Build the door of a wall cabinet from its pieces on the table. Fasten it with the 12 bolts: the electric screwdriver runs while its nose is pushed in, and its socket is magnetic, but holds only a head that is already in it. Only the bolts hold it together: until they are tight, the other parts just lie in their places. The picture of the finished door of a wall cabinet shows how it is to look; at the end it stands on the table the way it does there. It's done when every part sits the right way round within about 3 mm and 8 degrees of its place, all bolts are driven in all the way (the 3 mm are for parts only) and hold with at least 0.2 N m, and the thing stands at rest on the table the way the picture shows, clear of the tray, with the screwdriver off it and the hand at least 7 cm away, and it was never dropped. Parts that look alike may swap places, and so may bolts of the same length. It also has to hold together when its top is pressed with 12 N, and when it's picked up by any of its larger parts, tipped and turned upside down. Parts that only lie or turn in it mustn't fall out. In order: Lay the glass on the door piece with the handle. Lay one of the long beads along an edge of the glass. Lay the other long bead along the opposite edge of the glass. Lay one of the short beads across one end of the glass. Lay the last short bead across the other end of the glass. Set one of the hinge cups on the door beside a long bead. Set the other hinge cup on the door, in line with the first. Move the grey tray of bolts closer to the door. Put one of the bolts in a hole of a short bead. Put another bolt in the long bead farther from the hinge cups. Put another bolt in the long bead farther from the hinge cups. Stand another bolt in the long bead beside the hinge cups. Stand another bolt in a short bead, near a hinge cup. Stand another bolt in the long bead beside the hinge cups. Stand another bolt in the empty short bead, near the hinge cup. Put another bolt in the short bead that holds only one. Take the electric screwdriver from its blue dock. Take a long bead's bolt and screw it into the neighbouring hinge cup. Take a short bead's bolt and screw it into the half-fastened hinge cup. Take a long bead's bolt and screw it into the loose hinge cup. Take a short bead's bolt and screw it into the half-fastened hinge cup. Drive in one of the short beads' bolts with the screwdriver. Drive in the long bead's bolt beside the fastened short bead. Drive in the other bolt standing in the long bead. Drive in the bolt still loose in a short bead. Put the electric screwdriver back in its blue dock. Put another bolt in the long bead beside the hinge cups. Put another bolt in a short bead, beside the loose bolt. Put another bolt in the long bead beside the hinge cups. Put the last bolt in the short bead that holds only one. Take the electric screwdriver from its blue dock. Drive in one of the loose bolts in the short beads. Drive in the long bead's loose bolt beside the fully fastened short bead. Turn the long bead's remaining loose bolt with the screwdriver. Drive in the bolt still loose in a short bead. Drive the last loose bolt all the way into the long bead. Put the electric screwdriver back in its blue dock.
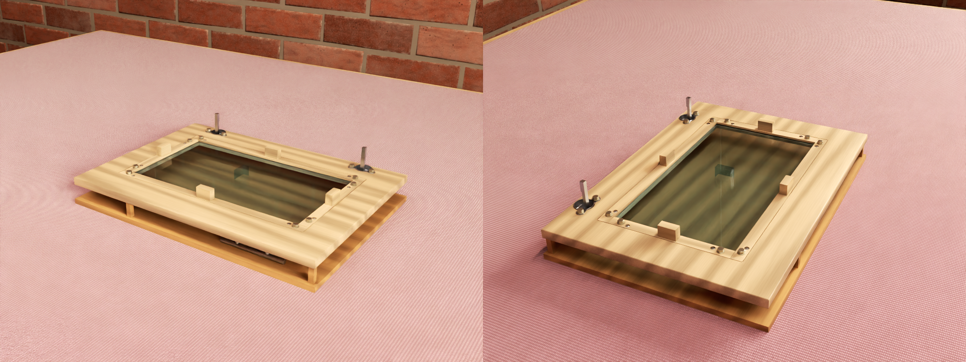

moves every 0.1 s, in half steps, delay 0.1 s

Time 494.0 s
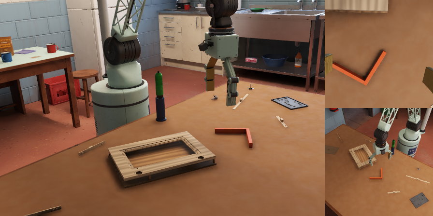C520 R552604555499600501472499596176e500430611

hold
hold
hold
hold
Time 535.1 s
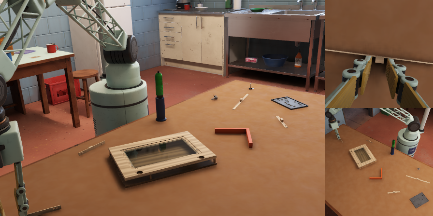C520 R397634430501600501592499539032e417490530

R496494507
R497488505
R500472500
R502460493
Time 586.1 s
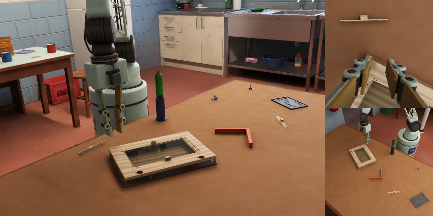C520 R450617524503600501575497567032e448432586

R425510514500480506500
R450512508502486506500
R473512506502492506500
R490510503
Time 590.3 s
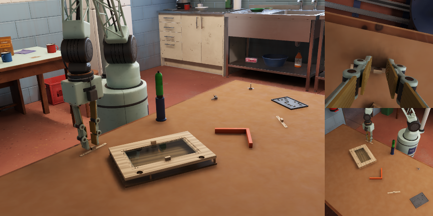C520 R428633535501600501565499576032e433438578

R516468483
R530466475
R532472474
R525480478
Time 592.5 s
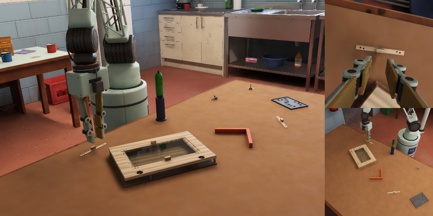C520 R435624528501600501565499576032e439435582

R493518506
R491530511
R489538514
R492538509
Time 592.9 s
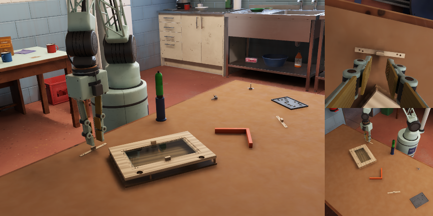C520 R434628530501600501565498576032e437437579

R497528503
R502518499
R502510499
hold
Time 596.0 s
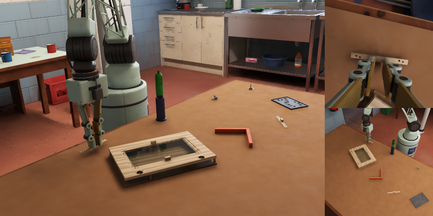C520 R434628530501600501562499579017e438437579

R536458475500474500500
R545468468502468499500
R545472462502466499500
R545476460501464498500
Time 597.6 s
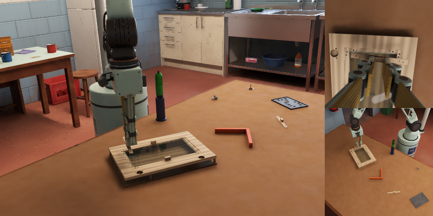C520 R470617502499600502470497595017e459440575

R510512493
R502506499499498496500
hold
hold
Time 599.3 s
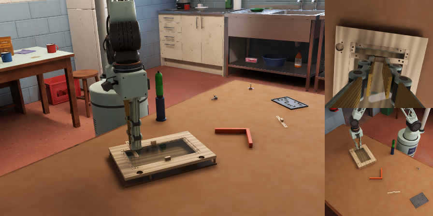C520 R472619500500600500464500593017e460442572

R484516494489500497500
R486518496491500498500
R491518498496500499500
R496516499
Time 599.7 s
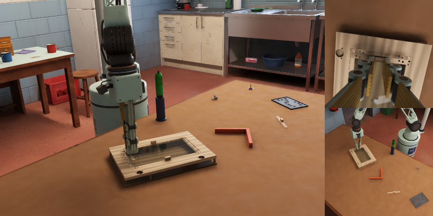C520 R469623499503600494464506593017e458442572

R500514500
R500510500
R500508500
hold
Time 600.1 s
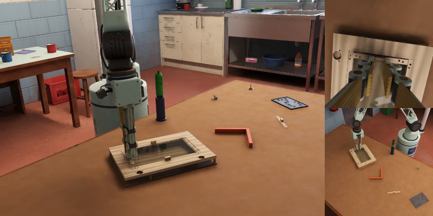C520 R469626499503600494464507593017e458443570

R501502502
R499500504498498501500
R497502505498494501500
R497502505
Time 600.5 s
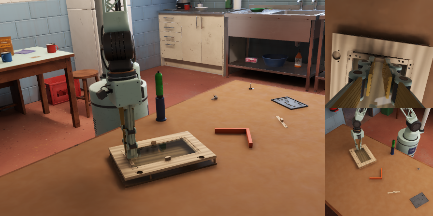C520 R469626499503600493464507593017e458443570

R497502503502496499500
R498502501504498501500
R500502500507498502500
R502504499507498504500
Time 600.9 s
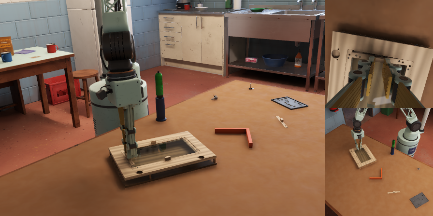C520 R468626499503600494461506592017e458444569

R501506498507500504500
R499506498507502504500
R499504498507502504500
R500504500505502503500
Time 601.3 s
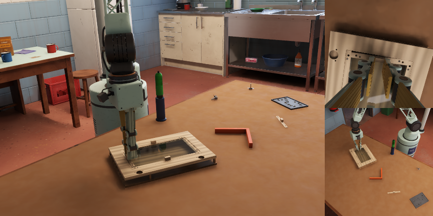C520 R468627499500600500461500592017e459446567

R500504500502502499500
R500502500499504498500
R498504499500506500500
R495502497500506500500
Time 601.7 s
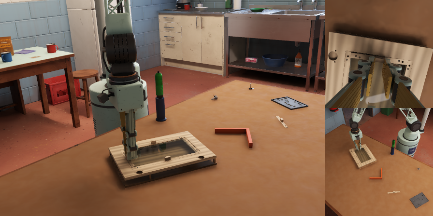C520 R468627499500600502463498593017e459447566

R496502499500504500500
R499502498
R502502499500498500500
R502502499
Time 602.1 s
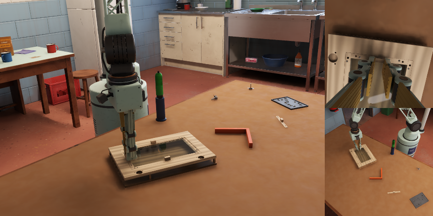C520 R468627499500600502465498594017e459447565

R501502498498498499500
hold
hold
hold
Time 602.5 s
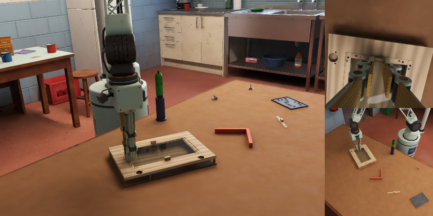C520 R468628499499600502464498593017e459447566

hold
hold
hold
hold
hold
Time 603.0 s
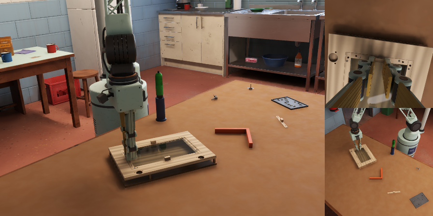C520 R468628499499600502464498593017e459447566

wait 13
R501500498
R502498499500500500515
R502498499500500500513
hold
hold
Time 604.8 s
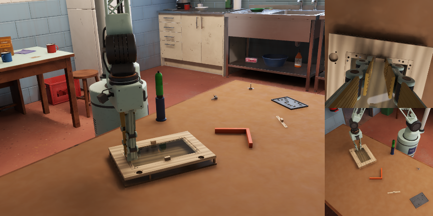C520 R468627499499600502464498593031e459447566

R500498500
R502494499
R504486501
R507474502
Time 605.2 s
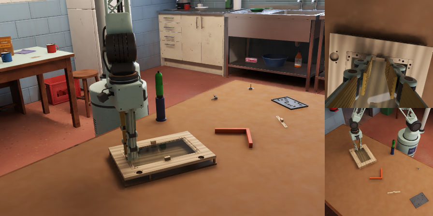C520 R469626499500600502464498593030e459446567

R507470504
R507478502
R504490501
R502496501
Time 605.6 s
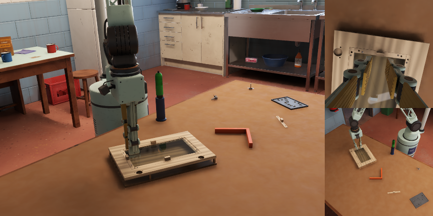C520 R470621499499600501464499593030e460443570

hold
hold
hold
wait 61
R500496500
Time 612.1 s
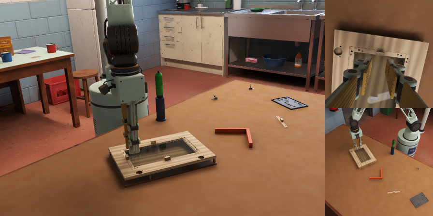C520 R470621499500600502464498593030e460443570

R502486499
R509478504500500500505
R524472510500502500500
R544476521500504500500
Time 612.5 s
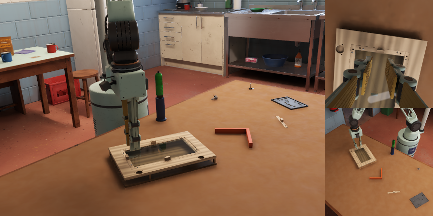C520 R472618500500600501464499593034e460442572

R567488530500506500497
R585496535500506500500
R591498540502506499500
R590498544501506498500
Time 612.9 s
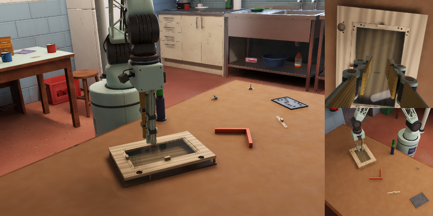C520 R487615506499600501468499595032e467439578

R591502546501506498500
R591504546501506498500
R590508544501506498500
R590506543501506498500
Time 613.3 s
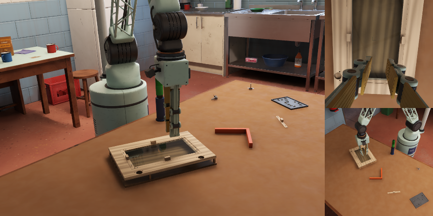C520 R506615516498600501473499596032e478438583

R590502543501506496500
R588500543503506495500
R584502544503506495500
R586502544503506497500
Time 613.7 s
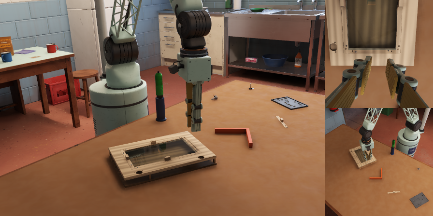C520 R525616525498600500477499597032e489438588

R588500543501506498500
R591500542501506498500
R589502541503506495500
R587502539503506495500
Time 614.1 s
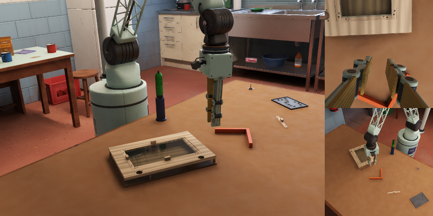C520 R544616534498600500482499598032e500439593

R583498540501506496500
R585498542501506498500
R583500542503506497500
R587504541503506497500
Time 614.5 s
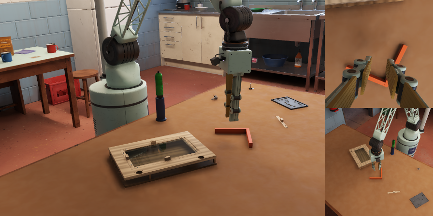C520 R565616544498600500487499599032e512441599

R586502546501506496500
R591502546501506496500
R592502544501506496500
R594504543501506498500
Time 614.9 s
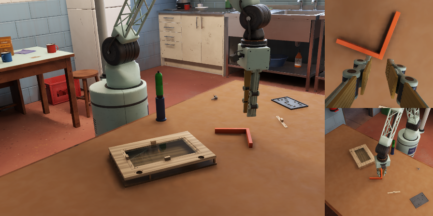C520 R582616553498600500491500600032e520443603

R593504546503506497500
R595504545503506495500
R594502543501506496500
R592504544501506498500
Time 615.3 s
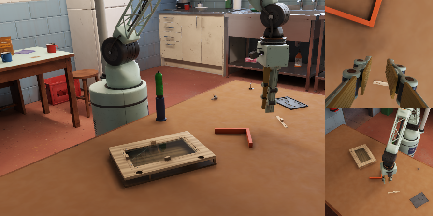C520 R602617562498600501496499600032e532448608

R590504544501506498500
R585506540501506496500
R573508535501506496500
R550512523
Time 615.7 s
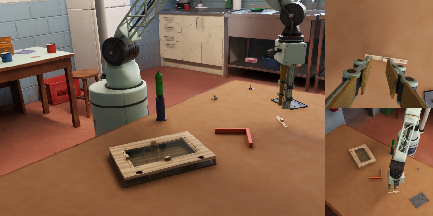C520 R621617571498600500501500600032e543454613

R531514512
R513510502
hold
hold
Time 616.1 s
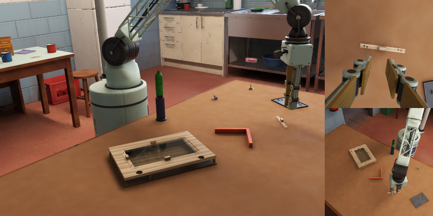C520 R627620574499600501502499600032e548457614

hold
hold
hold
hold
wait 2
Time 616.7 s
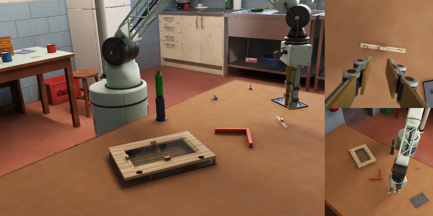C520 R626620573499600501502499600032e547457614

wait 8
R498504501
R496512501
R491524505
R485538506
R483546507
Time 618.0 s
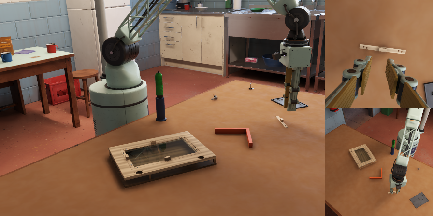C520 R626622574499600501502499600032e548458614

R485546506
R489538505
R497528503
R499520502
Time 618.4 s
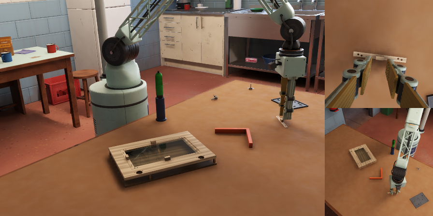C520 R622632575499600501502499600032e550461612

R499514502
R498508501
hold
R500500500
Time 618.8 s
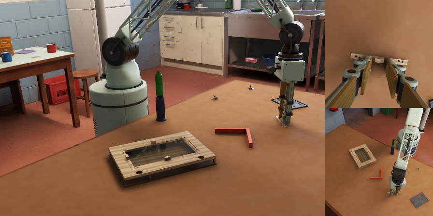C520 R622635576499600501502499600032e552463612

R500500500500500500468
hold
hold
hold
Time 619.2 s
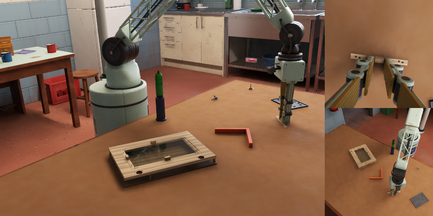C520 R622635575499600501502499600017e552463612

hold
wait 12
R500494500
R498484501
R493472496
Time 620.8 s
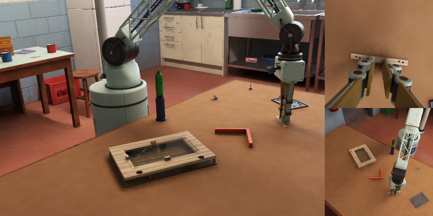C520 R622634576499600501502499600017e551462612

R484466488500498500500
R464468475500496500500
R445474462501492502500
R429480456502492501500
